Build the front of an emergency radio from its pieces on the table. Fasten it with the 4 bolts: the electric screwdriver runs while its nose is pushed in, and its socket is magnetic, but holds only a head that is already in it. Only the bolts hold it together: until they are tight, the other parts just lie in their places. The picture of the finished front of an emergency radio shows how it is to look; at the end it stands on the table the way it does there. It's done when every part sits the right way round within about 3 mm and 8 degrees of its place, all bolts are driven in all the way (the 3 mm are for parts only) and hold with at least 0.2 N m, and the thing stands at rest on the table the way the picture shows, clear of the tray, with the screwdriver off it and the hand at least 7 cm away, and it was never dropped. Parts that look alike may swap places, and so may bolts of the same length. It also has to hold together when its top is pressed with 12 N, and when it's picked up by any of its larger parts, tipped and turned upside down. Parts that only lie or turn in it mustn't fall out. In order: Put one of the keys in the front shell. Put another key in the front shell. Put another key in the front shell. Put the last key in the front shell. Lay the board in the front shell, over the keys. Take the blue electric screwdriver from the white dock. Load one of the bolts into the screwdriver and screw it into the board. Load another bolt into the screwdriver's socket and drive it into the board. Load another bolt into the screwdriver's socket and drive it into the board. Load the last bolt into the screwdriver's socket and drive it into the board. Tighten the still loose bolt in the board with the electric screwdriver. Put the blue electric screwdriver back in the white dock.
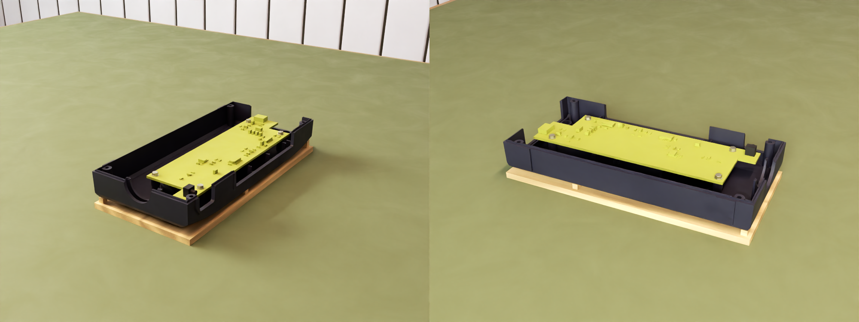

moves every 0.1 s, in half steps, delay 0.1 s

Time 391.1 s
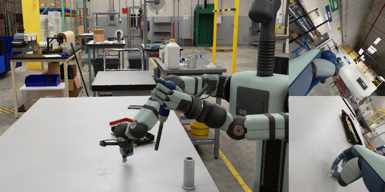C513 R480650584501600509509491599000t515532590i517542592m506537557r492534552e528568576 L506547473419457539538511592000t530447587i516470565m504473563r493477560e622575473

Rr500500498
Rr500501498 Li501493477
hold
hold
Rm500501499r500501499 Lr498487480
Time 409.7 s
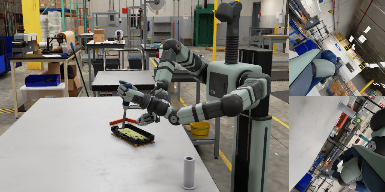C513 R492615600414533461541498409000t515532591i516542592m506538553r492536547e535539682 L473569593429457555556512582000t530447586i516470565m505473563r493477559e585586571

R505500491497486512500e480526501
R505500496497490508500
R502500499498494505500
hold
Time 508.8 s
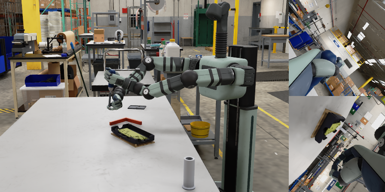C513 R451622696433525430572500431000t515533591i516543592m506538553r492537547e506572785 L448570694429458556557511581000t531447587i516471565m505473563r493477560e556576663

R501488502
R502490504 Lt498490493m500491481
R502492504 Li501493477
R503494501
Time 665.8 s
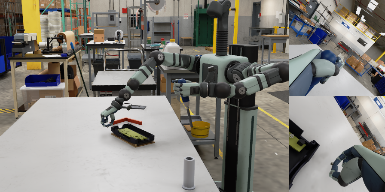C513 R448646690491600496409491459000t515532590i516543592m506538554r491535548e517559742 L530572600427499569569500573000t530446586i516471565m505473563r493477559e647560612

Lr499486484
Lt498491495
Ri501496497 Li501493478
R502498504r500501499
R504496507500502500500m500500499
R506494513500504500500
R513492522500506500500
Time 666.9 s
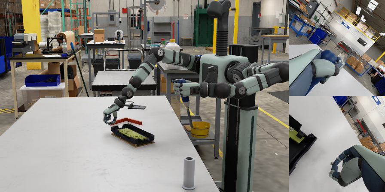C513 R452644698491600497406491467000t515532590i516542591m506538553r491536547e517550747 L530572600427499569569500573000t531446586i517471565m505473563r493477559e647560612

R543486570500522500500
R545488574500522500500
R543490575500522500500
R543494575499522498500
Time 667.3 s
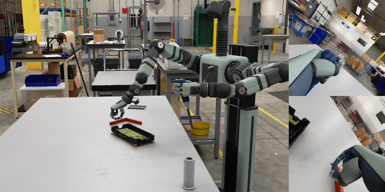C513 R460642711490600498402490480000t515532590i516542591m506538553r491536547e518542752 L530572600427499569569500573000t531446586i517471565m505473563r493477559e647560612

R541496576499522498500
R542498577502522499500
R543498575502522499500
R542498573500522500500
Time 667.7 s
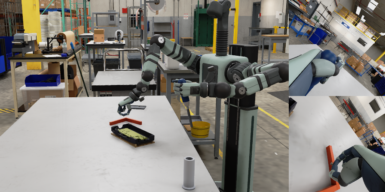C513 R469641727491600500400491497000t515532590i516542591m506538553r491536547e519536758 L530572600427499569569500573000t531446586i517471565m505473563r493477559e647560612

R543500575500522500500
R543502575500522500500 Lt498491494
R542506573502522499500
R540508574502522499500
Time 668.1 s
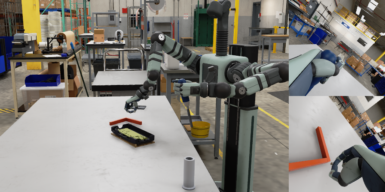C513 R479641742491600501401491513000t515532590i516542591m506538553r491536547e520533762 L530572600427499569569500573000t531446586i517471565m505473563r493477559e647560612

R540508574500522500500
R539512570500520500500
R534518561500518500500
R525524548500514500500
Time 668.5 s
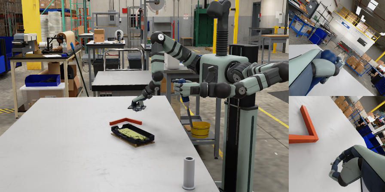C513 R487643757491600502405491528000t515532590i516542591m506538553r491536547e519533764 L530572600427499569569500573000t531446586i517471565m505473563r493477559e647560612

R518524531500510500500 Lm501490482
R509522518
R504518509
R502514504
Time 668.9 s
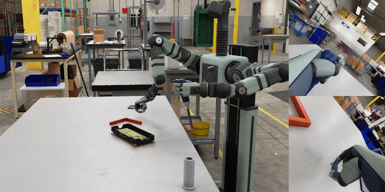C513 R491648765491600503407491536000t515532590i516542591m506538553r491536547e517538763 L530572600427499569569500573000t531446586i517471565m505473563r493477559e647560612

R501510502
Lt497491494
hold
R501500502
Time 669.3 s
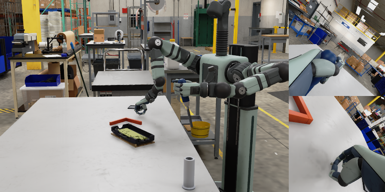C513 R491650765491600503407491535000t515532590i516542591m506538553r491536547e516540762 L530572600427499569569500573000t530446586i517471565m505473563r493477559e647560612

Lm500490482
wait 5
Li500493478
R501502502r500500501
R501506502
R501506502
R502506504m500500501
R502506504
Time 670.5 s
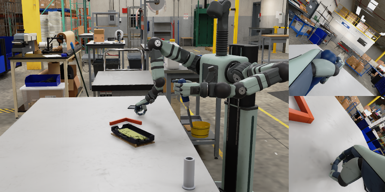C513 R491651765492600503407491535000t515532590i516542591m506538553r491536547e515541762 L530572600427499569569500573000t530446586i516471565m505473563r493477559e647560612

R502506504
Rt500502500i500498499
Rt500501500i500499500m500500499
Rt500499500i500501500 Li501493478m500490482
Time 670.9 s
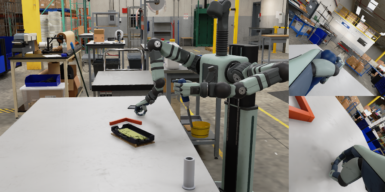C513 R491652765491600503407491535000t515532590i516543591m506538554r491536547e515542762 L530572600427499569569500573000t530446586i516471565m505473563r493477559e647560612

Ri500501500
Rt500498500
Rt500498500i500502500
Rt500495500i499507500m500499504r500499503
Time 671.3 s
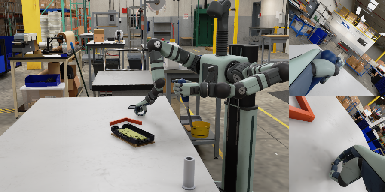C513 R491652765492600503407491535000t515531590i516543591m506538553r491536547e515542761 L530572600427499569569500573000t530446586i516471565m505473563r493477559e647560612

Rt500494500i499509500m500500505r500499504
Rt500496500m500500505r500499504
Rm500500505r500499504
Rm500500504r501499504
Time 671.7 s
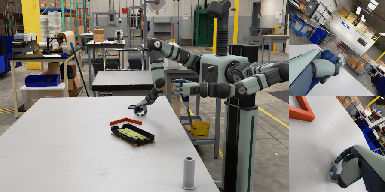C513 R491652765492600503407491535006t514526590i515551591m506537557r491535551e515542761 L530572600427499569569500573000t530446586i516471565m505473563r493477559e647560612

Rm500499504 Lt498491494
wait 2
R501498502
hold
R501494502
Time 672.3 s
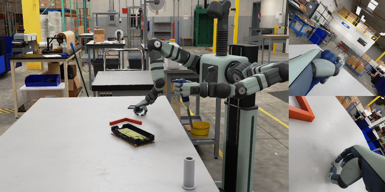C513 R491652765492600503407491535006t514525590i515553592m506536562r492534555e515542761 L530572600427499569569500573000t530446586i516471565m505473563r493477559e647560612

R502488504t500501500
R503480505
R504472507
R503470510
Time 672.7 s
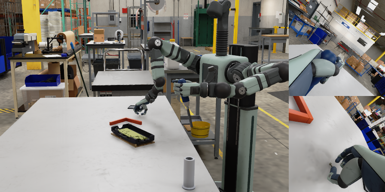C513 R492650765491600503407491535006t515526590i515553592m506536562r492534555e516540762 L530572600427499569569500573000t530446586i516471565m505473563r493477559e647560612

R503472510
R504476509e508480521
R504484507
R500490504
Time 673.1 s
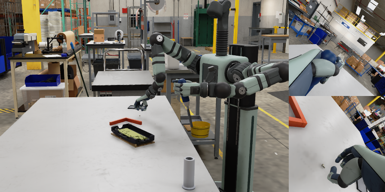C513 R492644767491600503407491535005t515526590i515553592m506536562r492534555e518534766 L530572600427499569569500573000t530446586i516471565m505473563r493477559e647560612

hold
hold
hold
hold
R502500504
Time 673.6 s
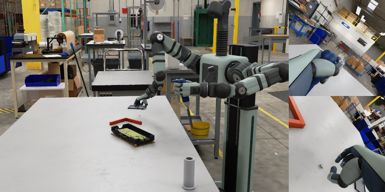C513 R492643767491600503407491535005t515526590i515553592m506536562r492534555e519533768 L530572600427499569569500573000t530446586i516471565m505473563r493477559e647560612

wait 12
R501500502500496500500
R501500502500490500500
R501498502500482500500
R501498502500474500500
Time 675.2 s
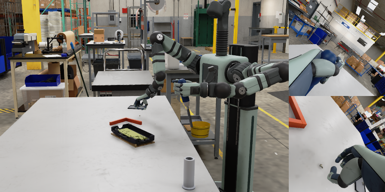C513 R492643767492600503406491532005t515526590i515553592m506536562r492534555e519533769 L530572600427499569569500573000t530446586i516471565m505473563r493477559e647560612

R503498501498468501500
R501498502498464501500
R501498502500462500500
R501500502500462500500
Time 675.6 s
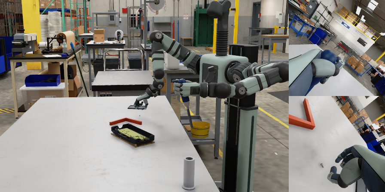C513 R492643766491600501401491510005t515526590i515553592m506536562r492534555e519532782 L530572600427499569569500573000t530446586i516471565m505473563r493477559e647560612

R503500501500462500500
R502500499500460500500
R500500500500460500500
R500498500500460500500
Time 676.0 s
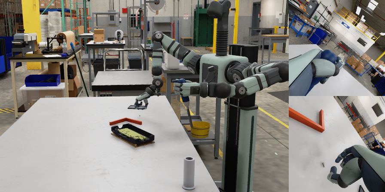C513 R492643766491600499402491483005t515526590i515553592m506536562r492534555e523535807 L530572600427499569569500573000t530446586i516471565m505473563r493477559e647560612

R502498499500460500500
R502500499500460500500e529526555
R500500500500462500500
R500498500500462500500
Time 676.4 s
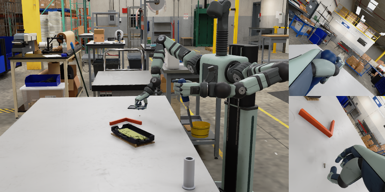C513 R492643765492600496411491455005t515526590i515553592m506536562r492534555e530541822 L530572600427499569569500573000t530446586i516471565m505473563r493477559e647560612

R500498500500462500500
R500500500500462500500
R502500499498462501500
R502500499498462501500
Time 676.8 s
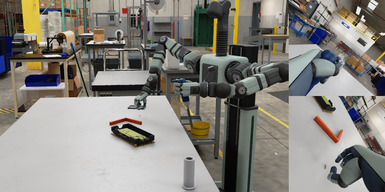C513 R492643765494600494427492432005t515526590i515553592m506536562r492534555e533542826 L530572600427499569569500573000t530446586i516471565m505473563r493477559e647560612

R501500502500462500500
R501500502502462499500
R500498500500462500500
R502498499500462500500
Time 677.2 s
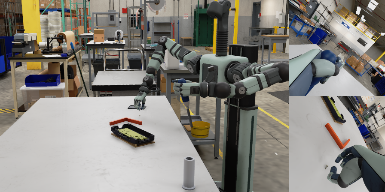C513 R492643765496600493450492414005t515526590i515553592m506536562r492534555e532543826 L530572600427499569569500573000t530446586i516471565m505473563r493477559e647560612

R502498499500462500500
R500500500500462500500
R500500500499462498500
R500500500499462498500
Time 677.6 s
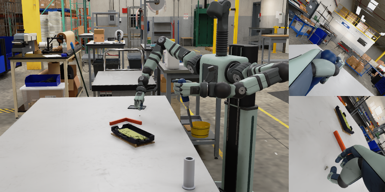C513 R492643764498600492476492403005t515526590i515553592m506536562r492534555e530543823 L530572600427499569569500573000t530446586i516471565m505473563r493477559e647560612

R500498500500462500500 Li501493478
R502498499500462500500
R502498499500462500500
R502500499498464501500
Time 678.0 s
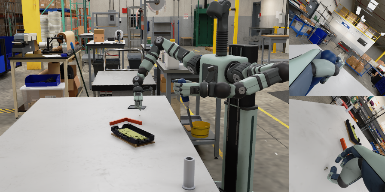C513 R492643764501600492505492400005t515526590i515553592m506536562r492534555e525543817 L530572600427499569569500573000t530446586i516471565m505473563r493477559e647560612

R500500500500464500500
R499500498500462500500
R499500498500462500500
R500498500500462500500
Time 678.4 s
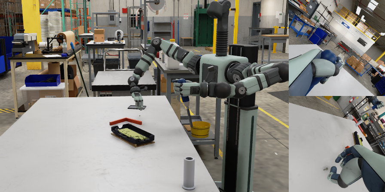C513 R491643763503600492532491406005t515526590i515553592m506536562r492534555e521544811 L530572600427499569569500573000t530446586i516471565m505473563r493477559e647560612

R502498499500462500500
R502500499500462500500
R502500499500462500500
R502500499500464500500
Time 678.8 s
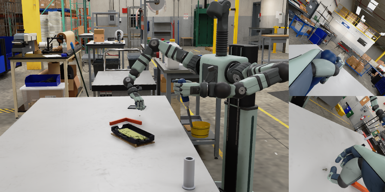C513 R491643762505600493558491419005t515526590i515553592m506536562r492534555e516545802 L530572600427499569569500573000t530446586i516471565m505473563r493477559e647561612

R501500497500462500500
R499500498500462500500
R500500500500462500500
R502500499500464500500
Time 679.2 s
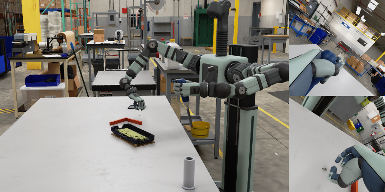C513 R491643762507600495578491438005t515526590i515553592m506536562r492534555e513546793 L530572600427499569569500573000t530446586i516471565m505473563r493477559e647561612

R502500499500466500500
R503500501500470500500
R501500502500478500500
R501500502500488500500
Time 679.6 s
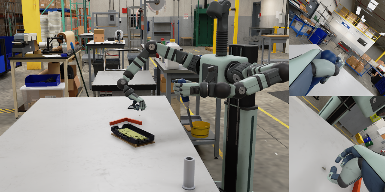C513 R491643761508600497591491460005t515526590i515553592m506536562r492534555e511547785 L530572600427499569569500573000t530446586i516471565m505473563r493477559e647561612

R501500502500494500500
hold
hold
hold
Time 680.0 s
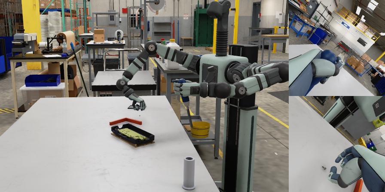C513 R491643761509600498593491465005t515526590i515553592m506536562r492534555e511547782 L530572600427499569569500573000t530446586i516471565m505473563r493477559e647561612

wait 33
Li500493478
hold
hold
hold
hold
hold
hold
Lm501490482
Li501493478
hold
hold
hold
hold
hold
hold
hold
R503502505
R504508509
R505516515 Lm500490482
R508522521
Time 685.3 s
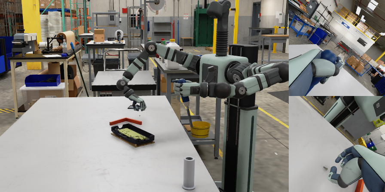C513 R492645762509600498593491465005t515526590i515553592m506536562r492534555e511548782 L530572600427499569569500573000t530446586i516471565m505473563r493477559e647561612

R507524523498500501500
R506524522
R505518515
R503512512
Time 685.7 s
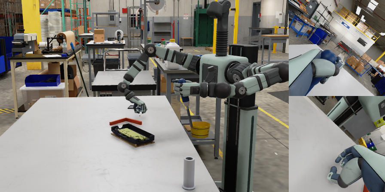C513 R493650766508600497593491465005t515526590i515553592m506536562r492534555e510550783 L530572600427499569569500573000t530446586i516471565m505473563r493477559e647561612

hold
hold
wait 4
R503500501
R503502501
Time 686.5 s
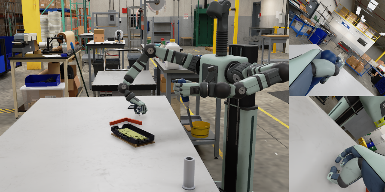C513 R493651767508600497593491465005t515526590i515553592m506536562r492534555e510552783 L530572600427499569569500573000t530446586i516471565m505473563r493477559e647561612

R501504502
R501506502 Lm500491482
R502508504
R501508502
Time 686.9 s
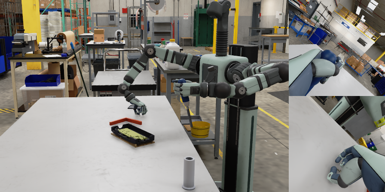C513 R493652767508600497593491465005t515526590i515553592m506536562r492534555e509552783 L530572600427499569569500573000t530446586i516471565m505473563r493477559e647561612

hold
R503504501t500499501
hold
Rt500499502
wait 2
Rt499498502
hold
R503504501t499498503
hold
R503502501
